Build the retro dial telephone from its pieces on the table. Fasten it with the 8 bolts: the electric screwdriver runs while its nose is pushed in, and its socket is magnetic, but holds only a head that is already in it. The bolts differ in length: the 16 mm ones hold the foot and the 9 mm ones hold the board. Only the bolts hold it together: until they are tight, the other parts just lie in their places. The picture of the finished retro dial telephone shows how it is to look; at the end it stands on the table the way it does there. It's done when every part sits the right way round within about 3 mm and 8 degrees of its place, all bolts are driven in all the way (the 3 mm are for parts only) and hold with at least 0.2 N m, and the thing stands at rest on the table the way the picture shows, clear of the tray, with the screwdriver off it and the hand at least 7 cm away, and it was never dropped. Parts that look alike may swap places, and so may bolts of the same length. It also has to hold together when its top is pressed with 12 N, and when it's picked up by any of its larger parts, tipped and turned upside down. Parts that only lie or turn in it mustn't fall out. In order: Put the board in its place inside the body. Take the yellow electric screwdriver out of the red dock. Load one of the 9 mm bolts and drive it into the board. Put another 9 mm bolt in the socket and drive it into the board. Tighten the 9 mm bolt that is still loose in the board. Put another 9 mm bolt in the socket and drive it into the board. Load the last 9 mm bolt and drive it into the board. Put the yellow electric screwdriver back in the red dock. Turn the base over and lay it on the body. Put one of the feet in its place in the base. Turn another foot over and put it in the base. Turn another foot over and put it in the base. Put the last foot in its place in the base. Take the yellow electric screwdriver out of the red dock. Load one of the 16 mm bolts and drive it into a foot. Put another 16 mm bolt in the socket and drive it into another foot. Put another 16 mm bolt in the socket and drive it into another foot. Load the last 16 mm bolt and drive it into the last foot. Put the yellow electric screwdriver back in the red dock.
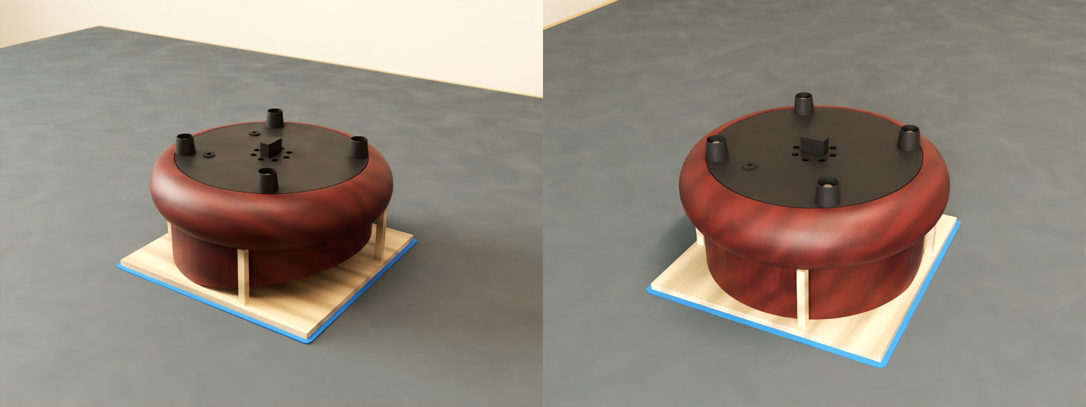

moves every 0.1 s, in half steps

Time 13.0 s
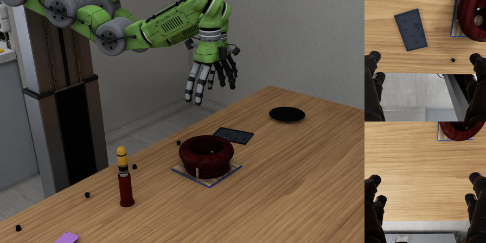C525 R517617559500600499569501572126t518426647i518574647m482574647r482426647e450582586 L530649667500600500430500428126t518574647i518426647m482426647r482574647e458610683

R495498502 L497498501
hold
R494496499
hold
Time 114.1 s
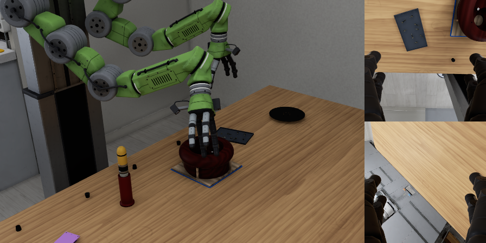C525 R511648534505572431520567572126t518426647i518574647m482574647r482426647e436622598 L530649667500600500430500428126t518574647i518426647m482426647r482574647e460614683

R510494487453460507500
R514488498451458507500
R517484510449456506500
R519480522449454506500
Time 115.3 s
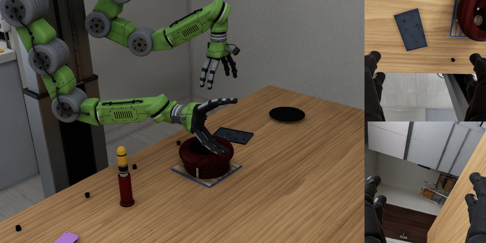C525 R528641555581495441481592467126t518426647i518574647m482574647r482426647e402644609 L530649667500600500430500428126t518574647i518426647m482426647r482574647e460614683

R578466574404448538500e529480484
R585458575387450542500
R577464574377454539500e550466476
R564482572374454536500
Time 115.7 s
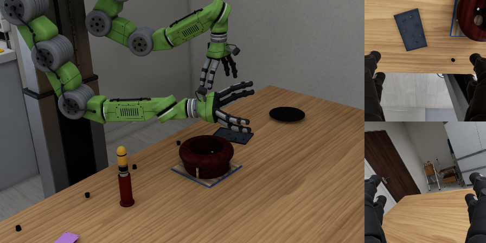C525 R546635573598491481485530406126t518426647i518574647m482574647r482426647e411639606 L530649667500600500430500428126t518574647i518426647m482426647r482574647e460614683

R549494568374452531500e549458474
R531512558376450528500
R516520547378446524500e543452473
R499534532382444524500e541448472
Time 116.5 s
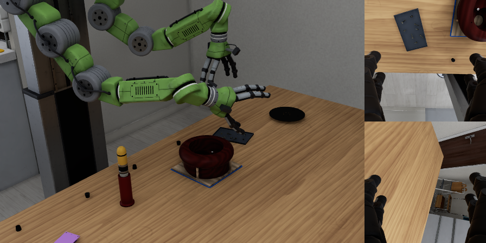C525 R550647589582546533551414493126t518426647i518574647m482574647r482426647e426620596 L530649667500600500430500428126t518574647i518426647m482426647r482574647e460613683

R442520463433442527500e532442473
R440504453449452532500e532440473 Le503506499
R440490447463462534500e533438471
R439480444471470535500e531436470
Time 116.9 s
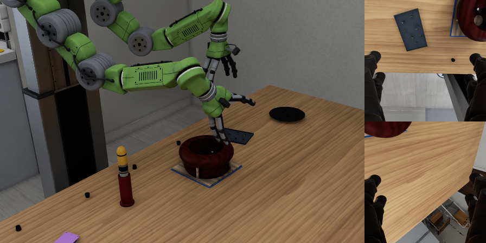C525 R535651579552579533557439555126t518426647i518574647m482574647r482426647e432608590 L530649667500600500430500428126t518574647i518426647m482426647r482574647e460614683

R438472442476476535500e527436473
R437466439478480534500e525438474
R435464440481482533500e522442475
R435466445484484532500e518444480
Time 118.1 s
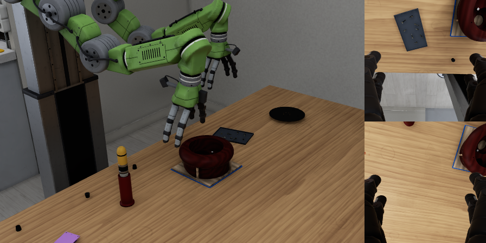C525 R497641551486598512549496587126t518426647i518574647m482574647r482426647e438592581 L530649667500600500430500428126t518574647i518426647m482426647r482574647e459613683

R470496489496494509500e493462501
R475498491497494507500e493464501
R480498496e492466503
R485498500497498501500e491468505
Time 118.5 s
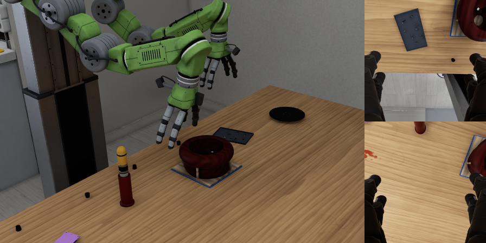C525 R493641548480597510545501589126t518426647i518574647m482574647r482426647e439591580 L530649667500600500430500428126t518574647i518426647m482426647r482574647e459613683

R490496502e490468507
Re490468507
Re490468507
Re490468507
Re490468507
Re490468507
Re490468507
Re490468507
Re490468507
Re490468507
R487498501t500505500i500495500m500495500r500505500e489472506
R477504497e482478505
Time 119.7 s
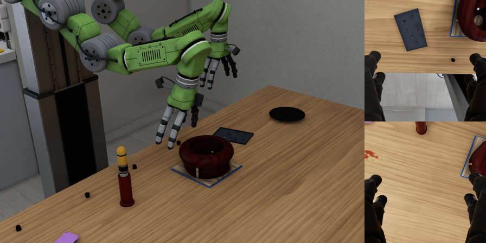C525 R492642548479597509545502589126t518429647i518571647m482571647r482429647e439591580 L530649667500600500430500428126t518574647i518426647m482426647r482574647e459613683

R464516493t500509500i500491500m500491500r500509500e470492504
R448526488t500510500i500489500m500489500r500511500e456504506
R432536481t500510500i500489500m500489500r500511500e445510506
R417544476t500507500i500489500m500489500r500511500e435510508
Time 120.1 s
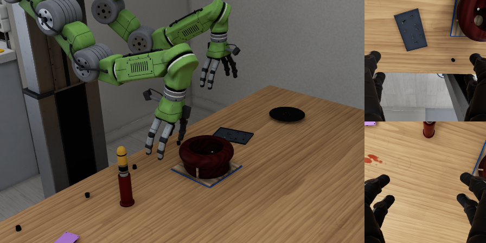C525 R481650543479597509545502589102t518441647i518559647m482559647r482441647e432599580 L530649667500600500430500428126t518574647i518426647m482426647r482574647e459613683

R411550473t500505500i500489500m500489500r500511500e432504509
R411552473t500505500i500489500m500489500r500511500e434498510
R414556472t500506500i500489500m500489500r500511500e438498512
R415558471t500507500i500489500m500489500r500511500e440502511
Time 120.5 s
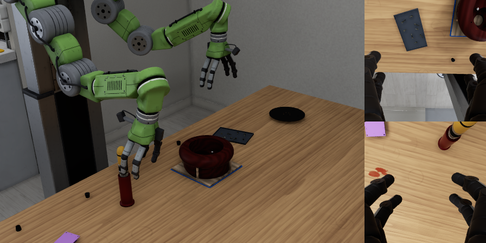C525 R463662536479597509545501589082t518447647i518546647m482546647r482454647e419610580 L530649667500600500430500428126t518574647i518426647m482426647r482574647e459613683

R416558471t500508500i500489500m500489500r500511500e443506510
R418556472t500509500i500490500m500495500r500505500e448512509
R416556471t500509500i500495500m500495500r500505500e452518509
R417554470496498498500t500509500i500497500m500496500r500504500
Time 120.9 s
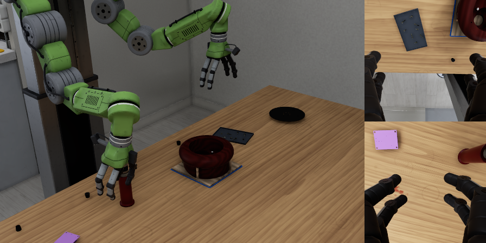C525 R447674531479597509545501589063t518457647i518536647m482538647r482462647e408616582 L530649667500600500430500428126t518574647i518426647m482426647r482574647e459613683

R418554468t500501500i500498500m500498500r500502500e458530505
R422554469t500503500i500492499m500492499r500508499e465534500
R424554468t500509499i500484497m500484497r500516497e470534500
R424556468t500516497i500478494m500476494r500524494e470532498
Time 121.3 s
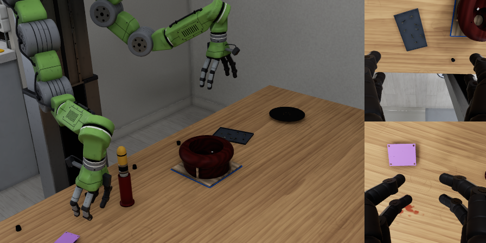C525 R427688522480598509544501590043t518466647i518525645m482526645r482474645e399623582 L530649667500600500430500428126t518574647i518426647m482426647r482574647e460614683

R427554472t500502500i500506501m500505501r500495501e473528497
R435548478i500513502m500512502r500488502
R449536482t500494501e484516497
R465522489
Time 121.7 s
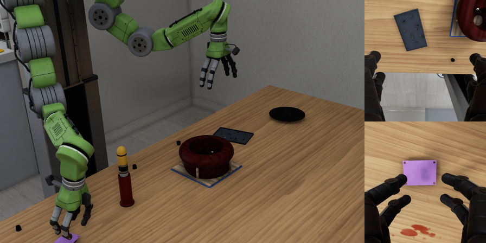C525 R415698517480598509544501590051t518466647i518533646m482533646r482467646e394628581 L530649667500600500430500428126t518574647i518426647m482426647r482574647e460614683

R480512496
hold
hold
hold
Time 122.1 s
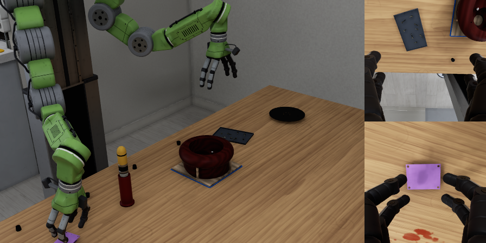C525 R413699517480598508544502590052t518466646i518534646m482534646r482466646e393628581 L530649667500600500430500428126t518574647i518426647m482426647r482574647e460614683

R499500502
hold
hold
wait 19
R500504500
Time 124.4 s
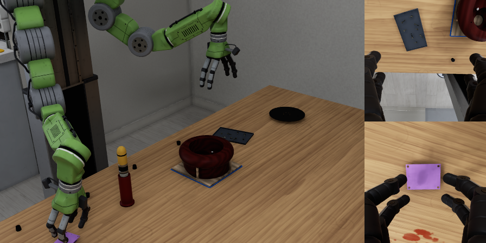C525 R413699517480598508544502590052t518466646i518534646m482534646r482466646e393628581 L530649667500600500430500428126t518574647i518426647m482426647r482574647e460614683

R503512499
R503520497500502500500
R504526495
R504526495
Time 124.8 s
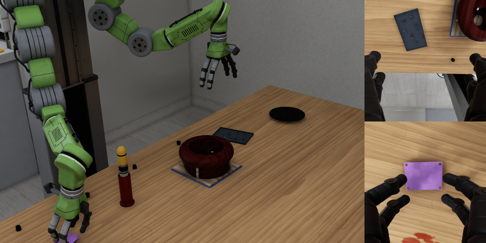C525 R414703516480598509545501589052t518466646i518534646m482534646r482466646e395627579 L530649667500600500430500428126t518574647i518426647m482426647r482574647e460614683

R501522498
R500516500500500500500
R499512502
R499506502
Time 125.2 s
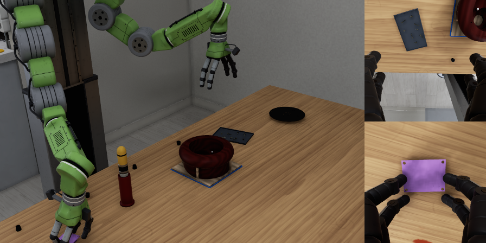C525 R414708516479597509545501589052t518466646i518534646m482534646r482466646e396626577 L530649667500600500430500428126t518574647i518426647m482426647r482574647e460614683

R500502500
hold
R499500502
hold
hold
hold
hold
hold
Rt500499501i500500501
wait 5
Rt500501500i500499500m500499500r500501500
Rt500502499
hold
Rt500505499i500493499m500494499r500506499
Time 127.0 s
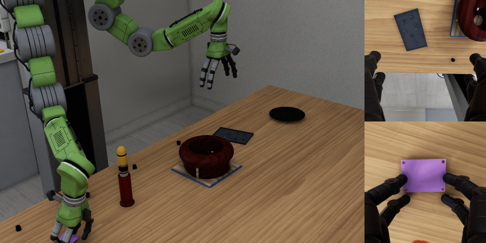C525 R415708515479597509545501589051t518467646i518534647m482533646r482467646e396626577 L530649667500600500430500428126t518574647i518426647m482426647r482574647e460614683

Rt500508498i500488497m500489498r500511498
Rt500509499i500486497m500488498r500512498
hold
hold
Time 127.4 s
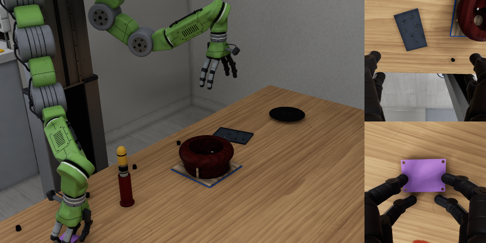C525 R415708515479597509545501589048t518468647i518532646m482522644r482479644e396626577 L530649667500600500430500428126t518574647i518426647m482426647r482574647e460614683

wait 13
Rt500509498i500487498
Rt500515496i500479494m500492497r500509497
Rt500519495i500473492m500485495r500515495
Rt500520494
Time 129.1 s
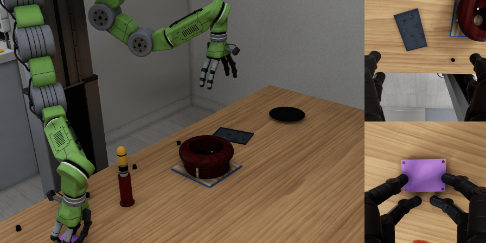C525 R415708515479597509545501589048t518468647i518532646m482511641r482489641e396626577 L530649667500600500430500428126t518574647i518426647m482426647r482574647e460614683

Rm500492497r500507497
Rm500498499r500501499
hold
hold
hold
Ri500472491
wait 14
R499500502
R499494502
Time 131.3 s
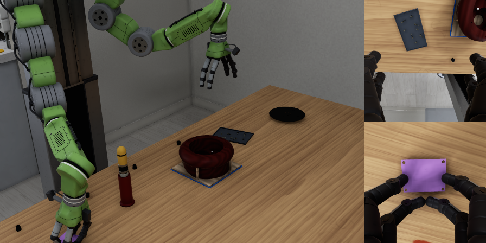C525 R415708515479597509545501589048t518468646i518532646m482507640r482492640e396626577 L530649667500600500430500428126t518574647i518426647m482426647r482574647e460614683

R497484501
R497470501
R499458502
R499446502
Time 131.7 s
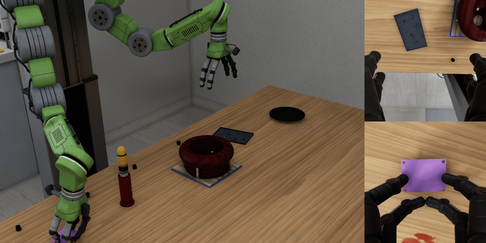C525 R414702515480598509545501589048t518468646i518532646m482507640r482492640e395627579 L530649667500600500430500428126t518574647i518426647m482426647r482574647e460614683

R497440501
R497452503
R498470504
R499486502
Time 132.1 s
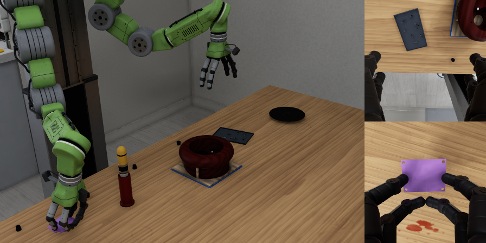C525 R414692516480598508545502589048t518468646i518532646m482507640r482492640e394628580 L530649667500600500430500428126t518574647i518426647m482426647r482574647e460614683

hold
hold
hold
hold
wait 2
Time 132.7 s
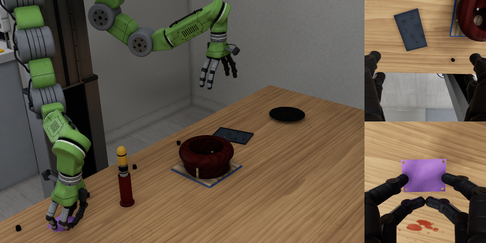C525 R414692516479597509545501589048t518468646i518532646m482507640r482492640e394628580 L530649667500600500430500428126t518574647i518426647m482426647r482574647e460614683

hold
hold
B497503500
B490512500
B480523499
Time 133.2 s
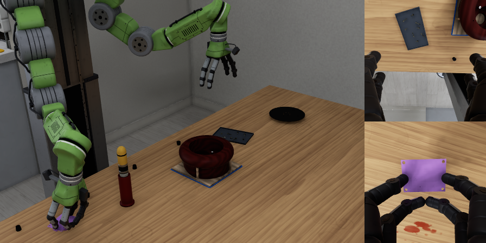C525 R414693519480597510545501589048t518468646i518532646m482507640r482492640e394628582 L530649670500600501430501428126t518574647i518426647m482426647r482574647e460614686

B471533499
R500488515 B465540499
B463543499
B464541499
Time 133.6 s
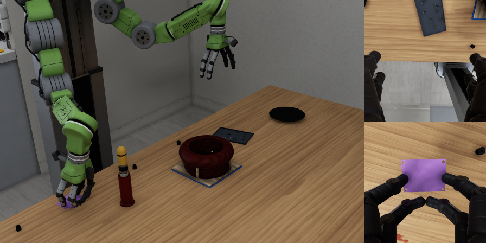C525 R415691544480598509545502589048t518468646i518532646m482507640r482492640e395628605 L531649696500600500430500428126t518574647i518426647m482426647r482574647e461614708

B468537499
B474530499
B483519500
B493508500
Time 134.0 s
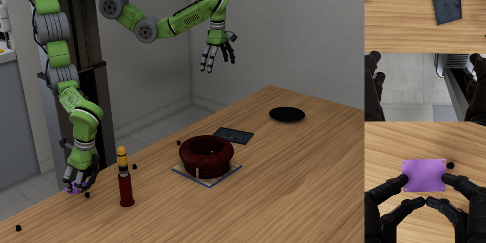C525 R416691559479597509545502589048t518468646i518532646m482507640r482492640e396628622 L532649710500600499430499429126t518574647i518426647m482426647r482574647e462614725

hold
hold
hold
hold
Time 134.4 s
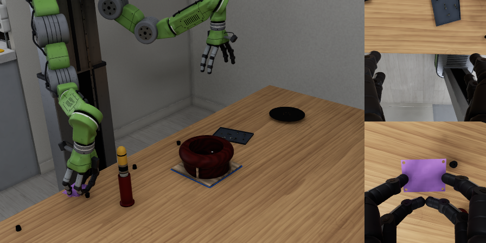C525 R416692557479597509545501589048t518468646i518532646m482507640r482492640e396628622 L532649708500600500430500429126t518574647i518426647m482426647r482574647e462614725

hold
L499500508
hold
hold
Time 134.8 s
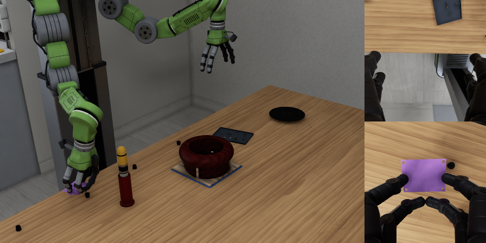C525 R416691559479597509545501589048t518468646i518532646m482507640r482492640e396628622 L532649709500600500430500429126t518574647i518426647m482426647r482574647e462614725

hold
hold
hold
hold
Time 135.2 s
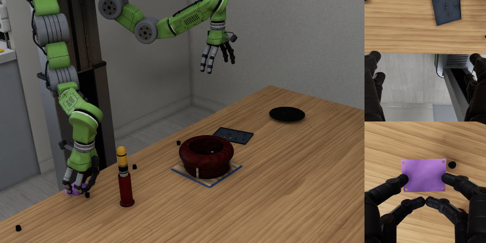C525 R416692558479597509545501589048t518468646i518532646m482507640r482492640e396628622 L532649709500600500430500429126t518574647i518426647m482426647r482574647e462614725

hold
hold
hold
hold
hold
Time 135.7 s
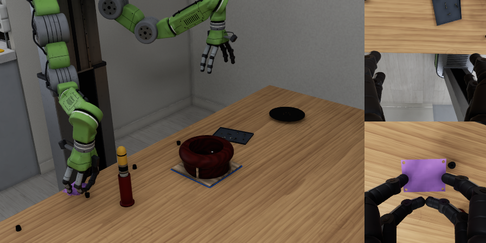C525 R416692558479597509545501589048t518468646i518532646m482507640r482492640e396628622 L532649709500600500430500429126t518574647i518426647m482426647r482574647e462614725

hold
hold
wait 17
R499496502
R504486502498504499500
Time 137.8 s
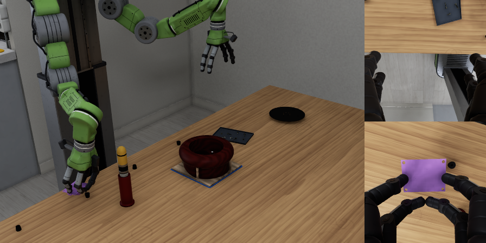C525 R416691558480597509546501589048t518468646i518532646m482507640r482492640e396628622 L532649709500600500430500429126t518574647i518426647m482426647r482574647e462614725

R508470501497508501500
R512450503497512501500
R514436502496516500500
R514438502496516500500
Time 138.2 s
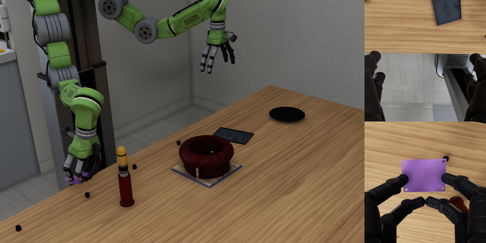C525 R419680558480598507555505584048t518468646i518532646m482507640r482492640e397628622 L532649709500600500430500429126t518574647i518426647m482426647r482574647e462614725

R516444503496516500500
R516446503497514501500
R514456502497514501500
R512464503497514501500e509478495
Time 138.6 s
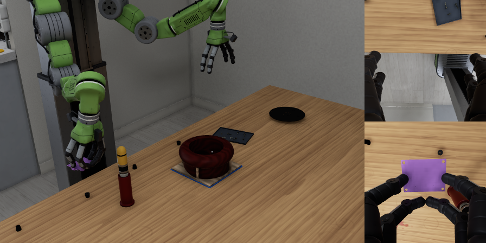C525 R422670558481598506563508577048t518468646i518532646m482507640r482492640e399626621 L532649709500600500430500429126t518574647i518426647m482426647r482574647e462614725

R511468505497512501500e505470498
R511468505497512501500e505470498
R508472506498512499500e504474500
R514468504496514498500e504472500 Le503506499
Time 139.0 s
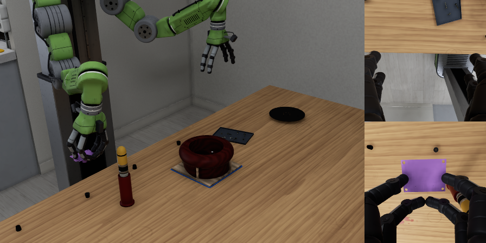C525 R425663559481598505570510570048t518468646i518532646m482507640r482492640e400620621 L532649709500600500430500429126t518574647i518426647m482426647r482574647e462613725

R525458507492524499500e511462500
R542448510489536500500e516452503
R548446515491544500500e519436502
R550442520494548499500e521414503
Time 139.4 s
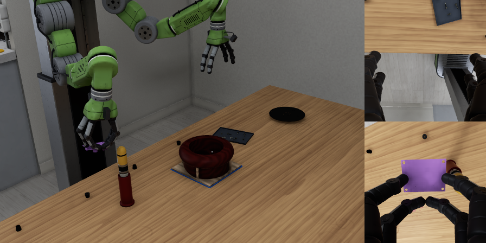C525 R435655559485599496587515547048t518468646i518532646m482507640r482492640e403617622 L532649709500600500430500429126t518574647i518426647m482426647r482574647e462614725

R548436526498550499500e520390504
R545432527502550501500e518368504
R541434531507550503500e517348506
R538440537512550503500e514338508
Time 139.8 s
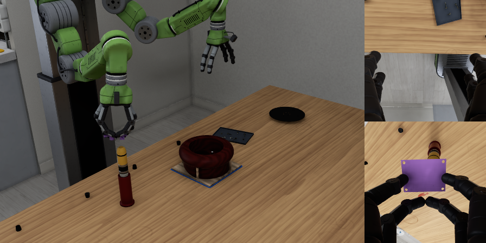C525 R448646561491599487599510511048t518468646i518532646m482507640r482492640e408616623 L532649709500600500430500429126t518574647i518426647m482426647r482574647e462614725

R539448541514550504500e512334512
R535456544515550505500e509330515
R532462545515550505500e505330518
R533464543514550502500e503328519
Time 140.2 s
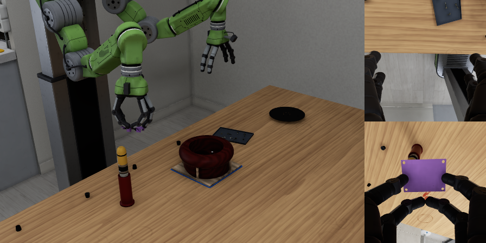C525 R460643565495599486597502475048t518468646i518532646m482507640r482492640e413614623 L532649709500600500430500429126t518574647i518426647m482426647r482574647e462614725

R533466543513550501500e501328522
R531470542510550502500e498328525
R531472542509550500500e496328529
R531474542508550497500e491330531
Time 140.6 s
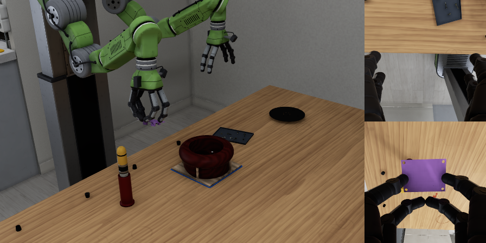C525 R471640571496599487581495441048t518468646i518532646m482507640r482492640e419611624 L532649709500600500430500429126t518574647i518426647m482426647r482574647e462614725

R531476544506548496500e486332536
R530480546504548495500e481332538
R530482546503548493500e478334540
R531484544501548492500e474334543
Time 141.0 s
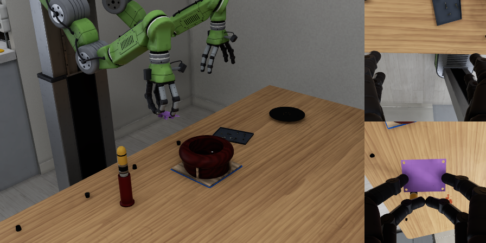C525 R481638579498599487554490416048t518468646i518532646m482507640r482492640e424609626 L533649709500600500430500429126t518574647i518426647m482426647r482574647e462614725

R531488542500548489500e472334542
R534494541499548488500e470336543
R536506542498546486500e466346546
R538518543497546483500e461358548
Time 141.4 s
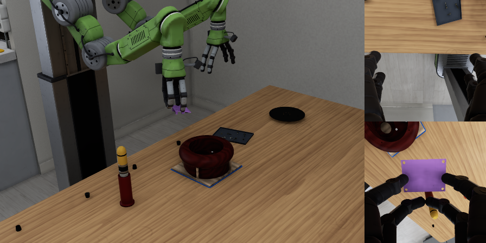C525 R491639587500599488519488403048t518468646i518532646m482507640r482492640e429607629 L533649709500600500430500429126t518574647i518426647m482426647r482574647e462614725

R537528545497546481500e459364547
R536534547497546481500e459370547
R533540548498546479500e461374544
R534540546498546479500e464376541
